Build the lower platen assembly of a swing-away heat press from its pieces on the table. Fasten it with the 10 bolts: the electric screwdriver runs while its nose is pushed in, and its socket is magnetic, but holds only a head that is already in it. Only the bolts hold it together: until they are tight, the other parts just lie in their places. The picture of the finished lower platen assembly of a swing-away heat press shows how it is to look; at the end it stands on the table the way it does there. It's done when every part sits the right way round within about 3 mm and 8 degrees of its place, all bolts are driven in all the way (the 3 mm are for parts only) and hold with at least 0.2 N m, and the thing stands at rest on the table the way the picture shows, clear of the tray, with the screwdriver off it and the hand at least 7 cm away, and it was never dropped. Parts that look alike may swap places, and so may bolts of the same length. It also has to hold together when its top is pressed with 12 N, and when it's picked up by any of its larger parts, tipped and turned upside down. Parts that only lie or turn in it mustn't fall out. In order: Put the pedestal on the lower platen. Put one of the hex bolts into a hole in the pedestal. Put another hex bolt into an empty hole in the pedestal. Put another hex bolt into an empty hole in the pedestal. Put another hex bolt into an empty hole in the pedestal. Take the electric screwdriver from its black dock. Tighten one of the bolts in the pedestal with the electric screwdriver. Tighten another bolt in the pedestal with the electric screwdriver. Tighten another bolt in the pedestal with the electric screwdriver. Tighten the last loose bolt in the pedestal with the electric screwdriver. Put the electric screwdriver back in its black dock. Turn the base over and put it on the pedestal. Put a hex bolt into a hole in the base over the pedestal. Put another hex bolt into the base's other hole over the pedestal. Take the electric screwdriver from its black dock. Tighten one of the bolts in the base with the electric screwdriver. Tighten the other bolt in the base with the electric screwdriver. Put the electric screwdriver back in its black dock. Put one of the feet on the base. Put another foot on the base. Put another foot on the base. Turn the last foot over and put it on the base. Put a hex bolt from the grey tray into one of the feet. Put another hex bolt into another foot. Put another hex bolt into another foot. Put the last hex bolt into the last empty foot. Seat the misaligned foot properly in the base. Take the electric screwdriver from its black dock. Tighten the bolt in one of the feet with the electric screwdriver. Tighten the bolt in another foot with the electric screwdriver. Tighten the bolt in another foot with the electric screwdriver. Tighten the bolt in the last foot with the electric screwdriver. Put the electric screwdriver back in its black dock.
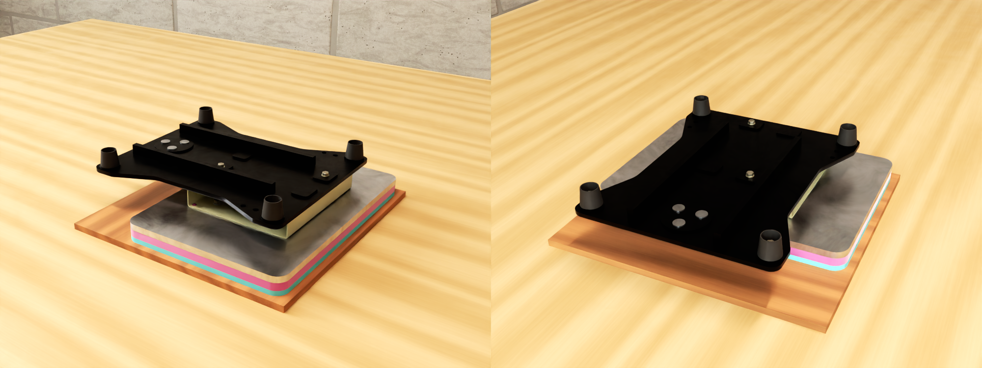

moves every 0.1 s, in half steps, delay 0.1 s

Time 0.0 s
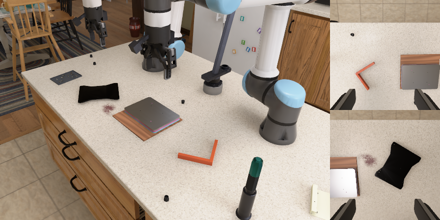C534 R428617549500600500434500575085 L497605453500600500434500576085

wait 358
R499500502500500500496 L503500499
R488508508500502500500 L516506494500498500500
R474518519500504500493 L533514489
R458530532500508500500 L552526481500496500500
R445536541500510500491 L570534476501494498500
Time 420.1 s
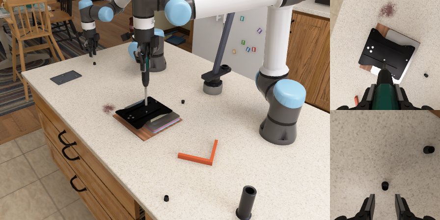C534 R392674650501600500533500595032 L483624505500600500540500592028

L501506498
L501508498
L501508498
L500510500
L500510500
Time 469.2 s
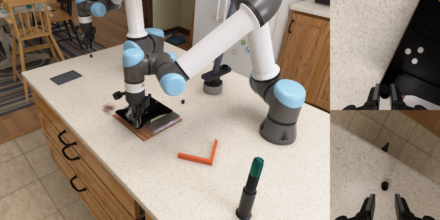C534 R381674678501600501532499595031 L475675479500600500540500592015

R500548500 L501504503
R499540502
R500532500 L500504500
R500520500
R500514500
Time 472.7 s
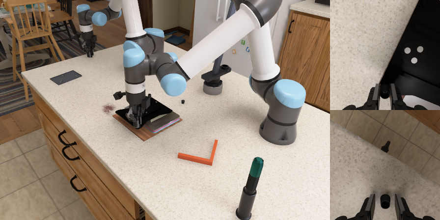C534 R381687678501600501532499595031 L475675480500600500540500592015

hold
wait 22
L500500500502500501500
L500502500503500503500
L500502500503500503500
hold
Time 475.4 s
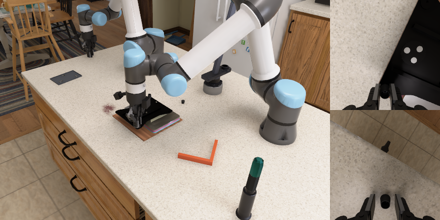C534 R381687678501600501532499595031 L475675480499600501540499592015

hold
hold
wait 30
R500500500500500500485 L499502502500500500514
L499502502500500500513
hold
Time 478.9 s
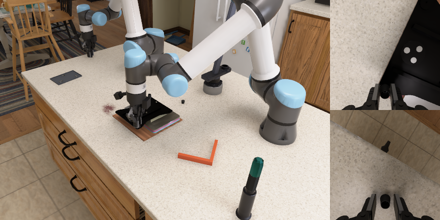C534 R381687678501600501532499595016 L475675480499600502540499592028

hold
R500500500500500500496
hold
R500502500500500500494
hold
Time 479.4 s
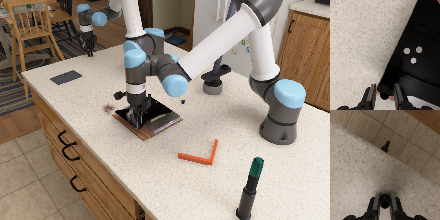C534 R381687678501600501532499595015 L475675480498600502540499592028

L501488498
L501468498
L505452489499500502503
L516442474500500500503
R500490500 L531448455501498498494
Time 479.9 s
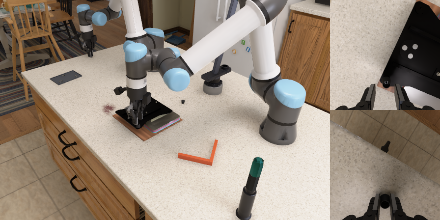C534 R381687678501600501532499595015 L476668478498600501540500592031

R498470499 L545464432501496498500
R499442497 L555480419501496498497
R501420492 L559482417
R510418472 L561482415498498499497
R527436440 L560482413496496498500
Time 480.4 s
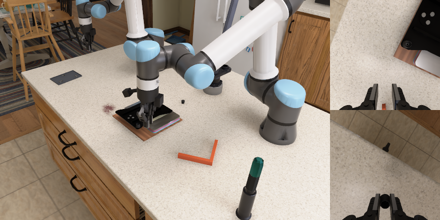C534 R381674677500600501532499595015 L489659458498600502538499593018

R539460417 L558482414497496497497
R542482405498500499500 L559482417499496497500
R543498403 L559484421499496497500
R543502401 L558484423
R544502399 L554484428499498497496
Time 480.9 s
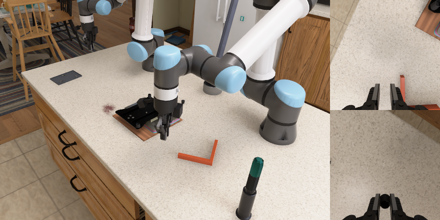C534 R391666653500600501532499595015 L505655436499600501534500594016

R543502401 L544488441499498497500
R545500397 L532492453
R545498397 L519494467498498499500
R545498397 L511496479
R545498397
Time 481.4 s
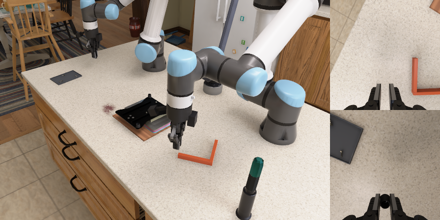C534 R402666626500600501532499595015 L514652422499600500533500594012

R543498401
R542498399 L500500500
R540498400
R542500400
R542502400
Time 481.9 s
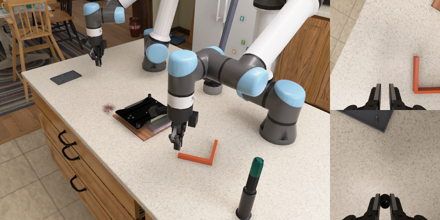C534 R413666598500600502532498595015 L514652422500600500533500594012

R541500398
R541498396
R542498400
R542500400
R542504399
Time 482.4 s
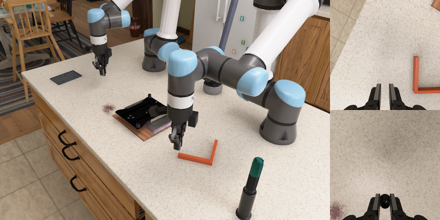C534 R424665571500600502532498595015 L514652422500600500533500594012

R542506399
R542504399
R542502399
R543502397
R543500397
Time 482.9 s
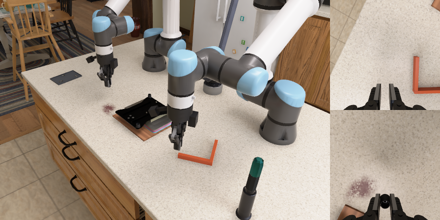C534 R436666544499600502532499595015 L514652422500600500533500594012

R545498397
R544498399
R542502400
R536504409
R531508424
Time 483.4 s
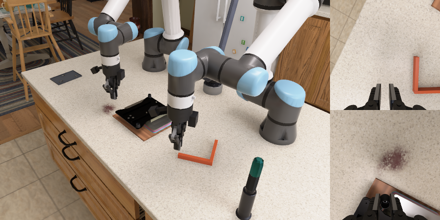C534 R447666517499600502532499595015 L514652422500600500533500594012

R522518444
R511530470
R503532488
R500528496
R499522497
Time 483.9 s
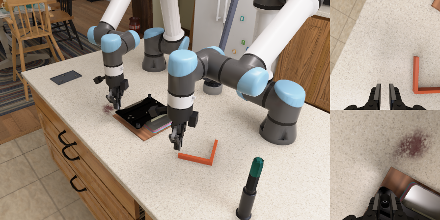C534 R451672507500600501532499595015 L514652421500600500533500594012

hold
hold
hold
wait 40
R497502501
hold
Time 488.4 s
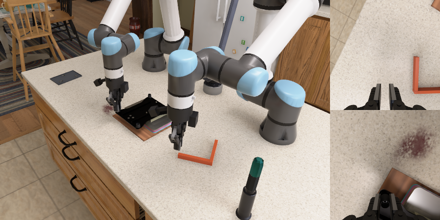C534 R451674507500600500532500595015 L514652422500600500533500594012

R497504501
hold
hold
hold
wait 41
R500502500500500500514 L499500502500498500500
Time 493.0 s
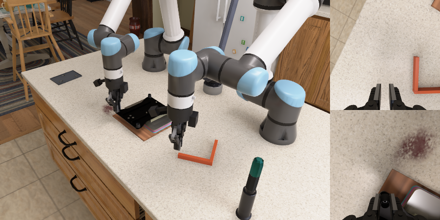C534 R450675507500600501532500595015 L514652422500600500533500594012

R500502500500500500513 L501502513500492500500
L502504529500486500504
L503506547500478500500
R500496500 L504508561500470500500
R502480501 L504508570500466500500
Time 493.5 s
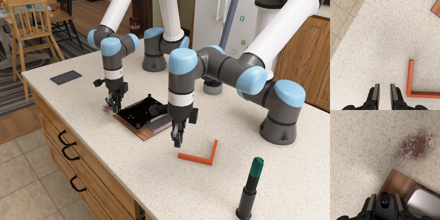C534 R450675507500600501532500595028 L515653428500600500523500597016

R498460504 L506510575500464500500
R485444515500500500503 L506510577500462500500
R467442531500500500496 L506510577502462501500
R447456546 L506508577502462501504
R431472562 L507508578502462501503
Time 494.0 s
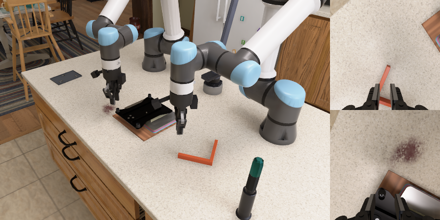C534 R447664510500600500532500595023 L516655448500600500488500599016

R423482566 L506508575501464498500
R418482567502500501495 L506506575501464498500
R422484564 L507506573502462501500
R422482564502500501497 L506508575502462501500
R423480565 L506512577502462501500
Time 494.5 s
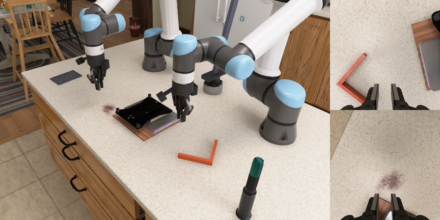C534 R427658528500600500532500595019 L519657468500600500454500589019

R425478565 L506512577500462500504
R429482563 L506512577500464500500
R435486559502500501496 L504508576502464501504
R442490553 L504508576502462501500
R451490542 L505510574502462501500
